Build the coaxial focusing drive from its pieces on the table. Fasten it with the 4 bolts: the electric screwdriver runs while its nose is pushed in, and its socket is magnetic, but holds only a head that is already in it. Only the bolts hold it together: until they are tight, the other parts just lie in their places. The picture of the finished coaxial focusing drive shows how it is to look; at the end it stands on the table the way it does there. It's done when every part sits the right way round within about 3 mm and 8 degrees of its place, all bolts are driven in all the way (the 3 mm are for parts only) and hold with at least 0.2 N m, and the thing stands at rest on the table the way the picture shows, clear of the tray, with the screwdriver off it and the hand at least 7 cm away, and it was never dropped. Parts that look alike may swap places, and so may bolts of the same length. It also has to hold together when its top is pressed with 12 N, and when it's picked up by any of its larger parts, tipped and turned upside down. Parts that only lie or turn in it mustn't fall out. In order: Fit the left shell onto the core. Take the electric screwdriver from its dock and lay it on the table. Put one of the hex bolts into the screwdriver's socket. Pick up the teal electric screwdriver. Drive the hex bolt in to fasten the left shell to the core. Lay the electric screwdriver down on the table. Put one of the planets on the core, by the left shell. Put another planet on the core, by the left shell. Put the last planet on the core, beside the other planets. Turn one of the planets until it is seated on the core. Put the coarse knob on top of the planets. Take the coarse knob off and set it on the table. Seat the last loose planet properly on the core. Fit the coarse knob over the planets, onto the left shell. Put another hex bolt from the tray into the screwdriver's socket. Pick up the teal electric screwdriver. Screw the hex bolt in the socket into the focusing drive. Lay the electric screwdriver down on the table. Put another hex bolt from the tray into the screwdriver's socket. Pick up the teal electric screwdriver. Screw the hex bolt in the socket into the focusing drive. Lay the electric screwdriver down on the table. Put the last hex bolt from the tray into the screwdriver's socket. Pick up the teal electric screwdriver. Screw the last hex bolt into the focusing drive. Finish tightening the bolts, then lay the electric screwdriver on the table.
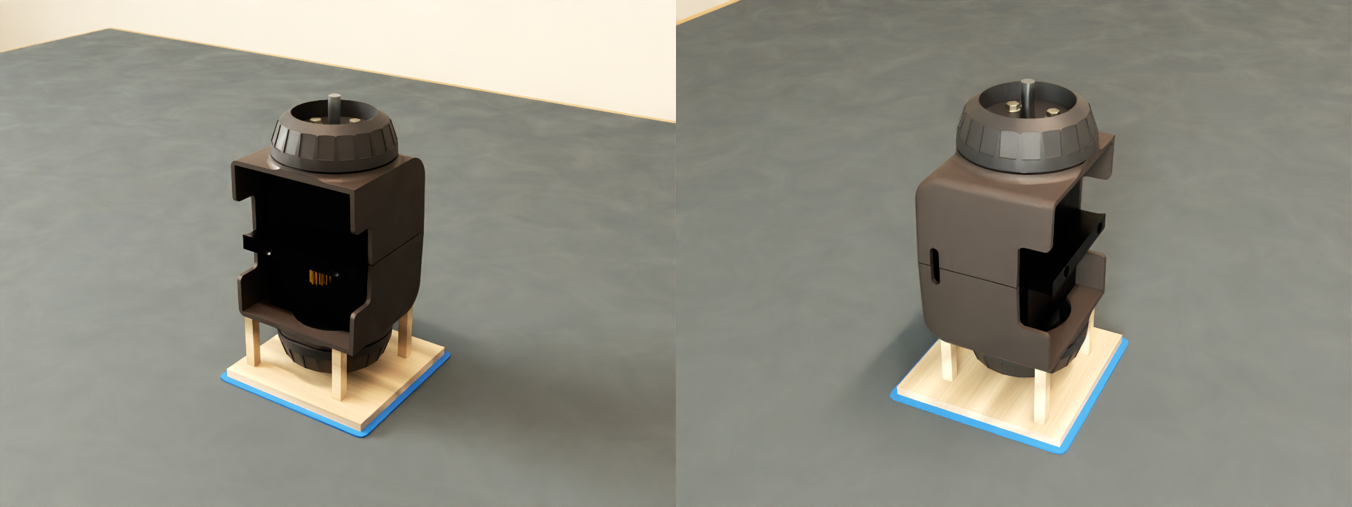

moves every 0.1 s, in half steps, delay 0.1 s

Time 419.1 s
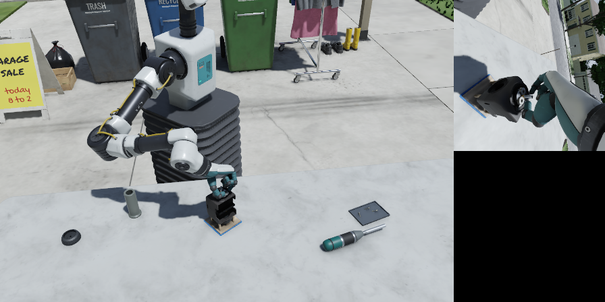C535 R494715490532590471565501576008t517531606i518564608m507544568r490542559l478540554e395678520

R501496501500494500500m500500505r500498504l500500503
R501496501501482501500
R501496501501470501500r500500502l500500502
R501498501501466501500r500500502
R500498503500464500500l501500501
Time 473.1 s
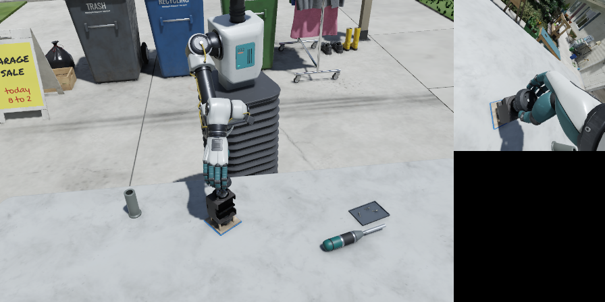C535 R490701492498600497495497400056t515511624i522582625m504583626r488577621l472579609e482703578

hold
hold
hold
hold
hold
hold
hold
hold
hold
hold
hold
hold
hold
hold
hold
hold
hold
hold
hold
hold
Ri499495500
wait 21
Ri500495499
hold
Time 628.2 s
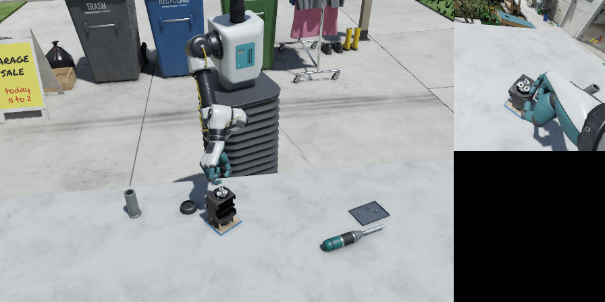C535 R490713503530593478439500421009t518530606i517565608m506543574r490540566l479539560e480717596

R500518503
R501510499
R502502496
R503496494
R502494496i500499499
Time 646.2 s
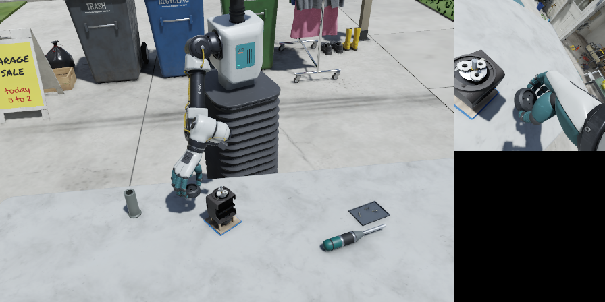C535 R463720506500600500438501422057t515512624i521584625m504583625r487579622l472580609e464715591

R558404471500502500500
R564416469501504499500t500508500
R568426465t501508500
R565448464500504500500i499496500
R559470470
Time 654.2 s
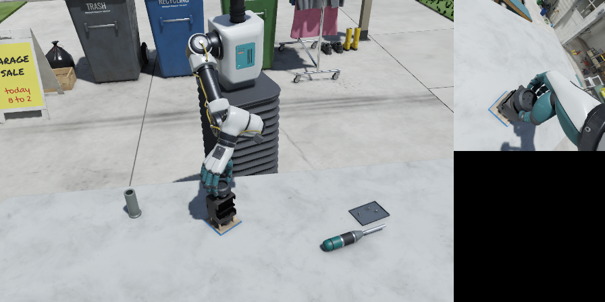C535 R489708492499600502440501420057t514512624i521584625m504583625r487579622l472580609e491700578

Rt501508499
R500498503
R501498501
Rt500508500
R503498503
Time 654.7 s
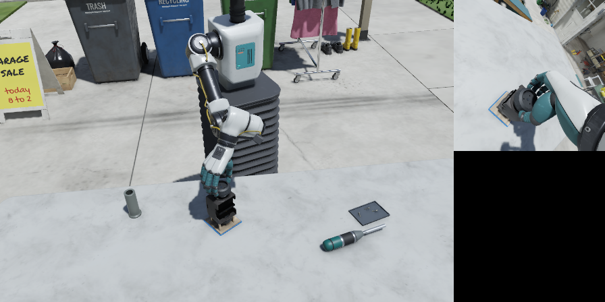C535 R489708492499600502440501420056t515512624i521584625m504583625r487579622l472580609e491701578

hold
R501500501
hold
R500498503
hold
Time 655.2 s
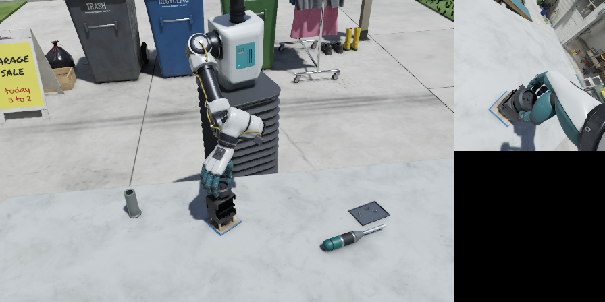C535 R489709492499600502440501420056t514512624i521584625m504583625r487579622l472580609e491701579

hold
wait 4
R501498501
R500500503
R500502503
R500502503
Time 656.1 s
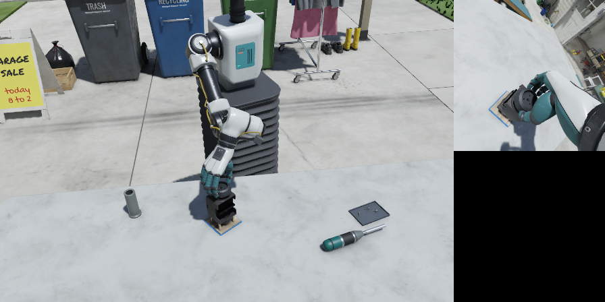C535 R489709492499600502440501420056t515512624i521584625m504583625r487579622l472580609e491701579

R501502501
R500502503
R500502503
R500502503501500499500
hold
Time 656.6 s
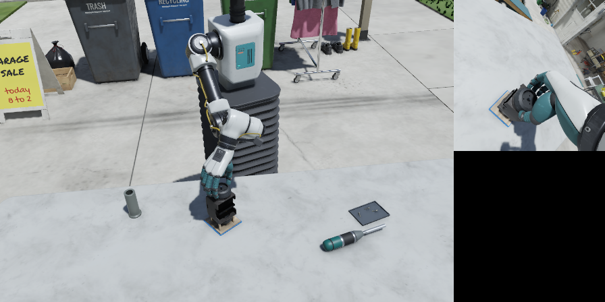C535 R489710492499600502440501420056t515512624i521583625m504583625r487579622l472580609e490701579

R501500501
hold
R501502501
R500496503
hold
Rm500497500
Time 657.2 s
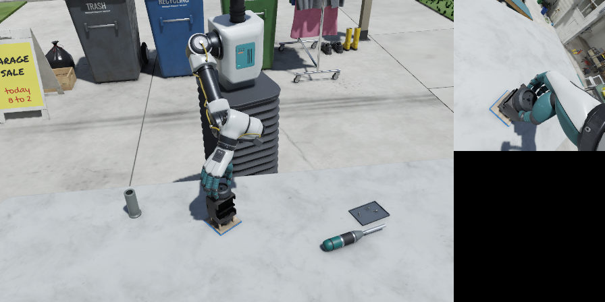C535 R489710492499600502440501420056t515512624i521583625m504583625r487579622l472580609e490701579

hold
hold
hold
hold
hold
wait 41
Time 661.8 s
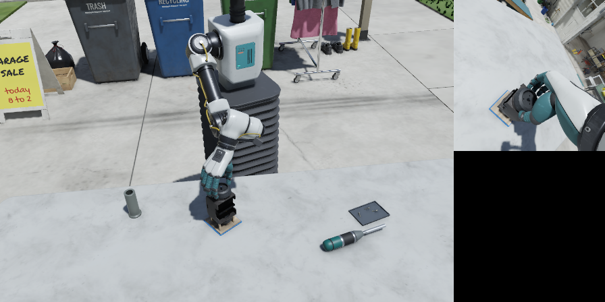C535 R489710492499600502440502420056t515512624i521583625m504583625r487579622l472580609e490701579

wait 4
R501498501499498501500
R501498501499496501500
R501498504500494500500
R500498503500494500500
R500500503500494500500
R501500501500494500500t499508499
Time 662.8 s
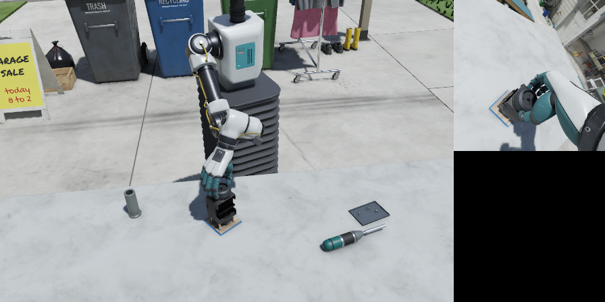C535 R489710492499600502443501418056t515512624i521583625m504583625r487579622l472580609e490702579

R501500501500494500500t499509499i500496500m501496499r500498500l500498500
Rt501509499m500497500
R500500503500500500500t501507500i500497500m500497500r500497500l500498500
R500502503500506500500t501505500
R501502501500510500500t501503500i500499500m500498500
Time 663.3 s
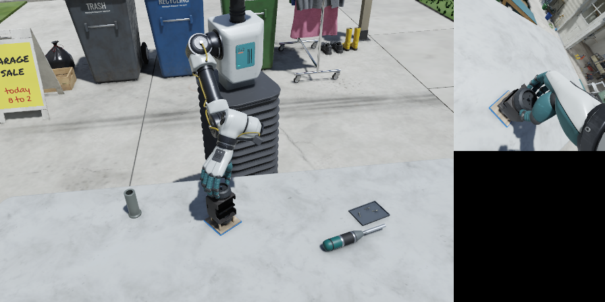C535 R489710492499600502445501416051t514515624i521581625m504581625r487577622l472578609e489702580

R501500501500512500500t500502500
R503498503500506500500i500499500l500499500
R503498503500498500500r500499499
hold
Rt500501500
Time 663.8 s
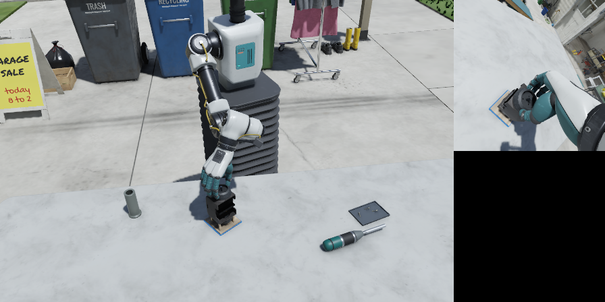C535 R489711492499600502441501419050t515516624i521580625m504581625r487575622l472577609e490702579

hold
Ri501500500
hold
hold
Rt501500500i499500500
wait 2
R500498503t500501500
R500500503
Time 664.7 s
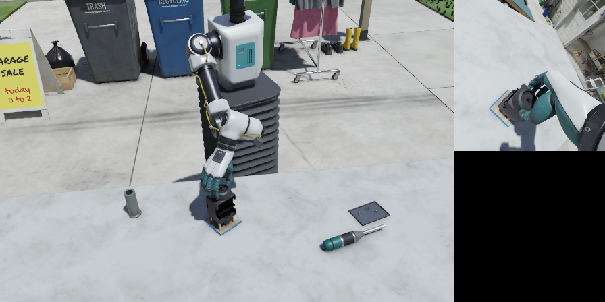C535 R489711492499600502442501418051t515515624i521581625m504581625r487575621l472577609e490702579

R500502503
hold
R501502504
R501504504
R503504503t500501500
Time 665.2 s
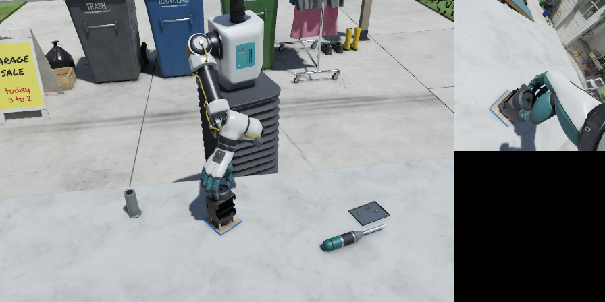C535 R489711492499600502442501418051t515515624i521581625m504581625r487575621l472577609e490702580

R501496501
hold
hold
hold
hold
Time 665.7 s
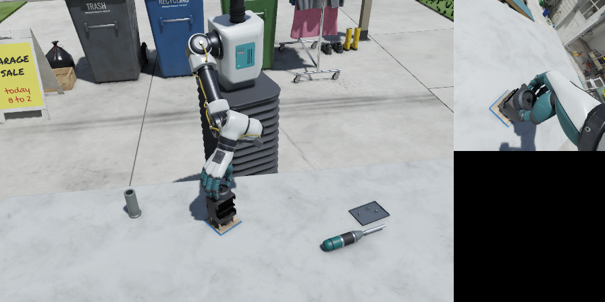C535 R489712492499600502442501418051t515514624i521581625m504580625r487575621l472577609e490702580

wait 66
Rt500505500i500498500
Rt501509499i500496500m500497500
hold
R503498503500502500500
R501500501500504500500t500507500m500496500l500499500
R501498501500506500500t500505500i500498500m500497500
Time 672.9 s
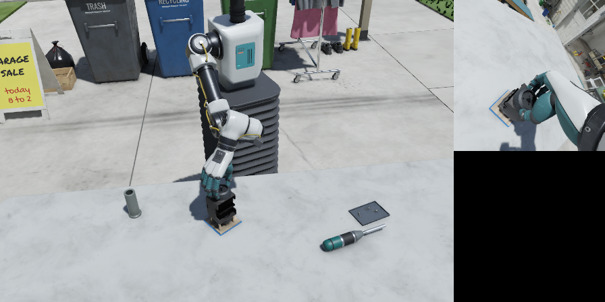C535 R489711492499600502442501419049t515516624i521580625m504581625r487575621l472577609e490702579

R500498503500506500500t500504500
Rt501504500r500499500
R500500503500504500500t501503500i500499500
Rt500502500
hold
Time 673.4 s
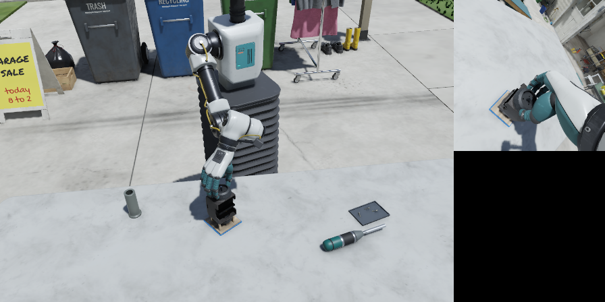C535 R489711492499600502438501421049t515515625i521579625m503580625r487574621l472576609e490701579

Rt500502500
Ri501500500m501498500
hold
Rt500502500
Ri499500500
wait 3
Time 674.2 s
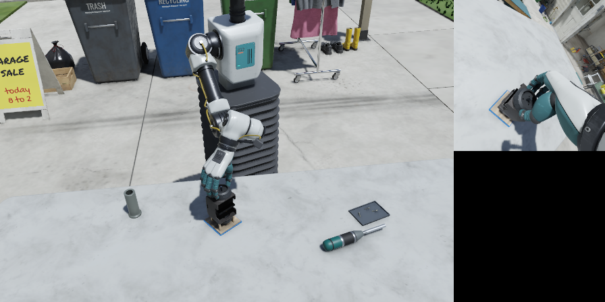C535 R489711492499600502438501421050t515515625i521580626m504580626r487574621l472576609e490701579

hold
hold
Rm500498500
hold
hold
R503500503500498500500
R503500503500494500500
R501500504500492500500
R501500504500492500500
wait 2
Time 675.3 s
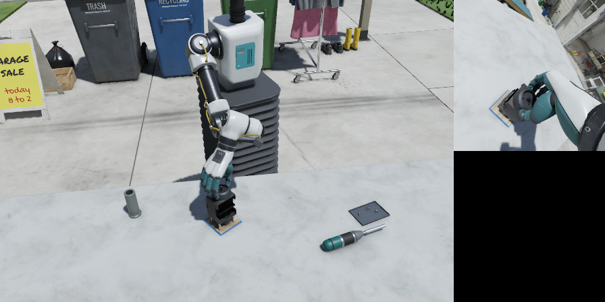C535 R489711492499600502442501419050t515515625i521580626m504581626r487574621l472576609e490702580

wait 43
R503496503t500501500m500499500
R503494503t500499500i500501500m500501500r500501500l500501500
Rt500497500i500503500m500503500r500503500l500503500
R500492503t500499500i500501500m500501500r500501500l500501500
R500486503t500497500i500502500m500502500r500502500l500502500
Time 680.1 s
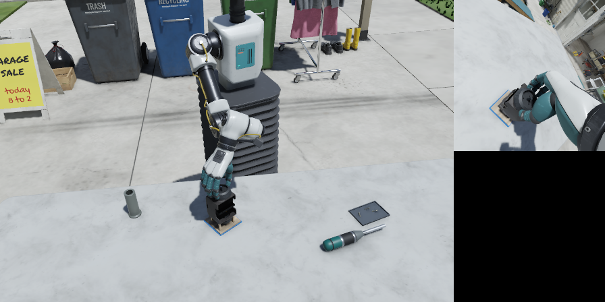C535 R489711492499600502442501418054t515514625i521582626m504582626r487576621l472578609e490702580

R500480503t500489500i500509500m500509500r500515500l500513499
R501474501l501513499
R501470501r500512500
R503468503
R501470504l500502499
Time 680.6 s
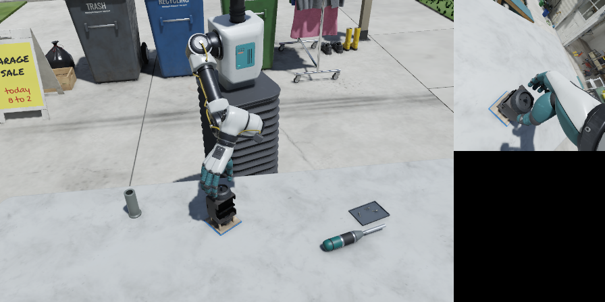C535 R489707492499600502442501418073t515503625i521591626m504591626r487591621l473591608e490700578

R501476504
R500482503
Rl500499501
R500492503
Rl500499500
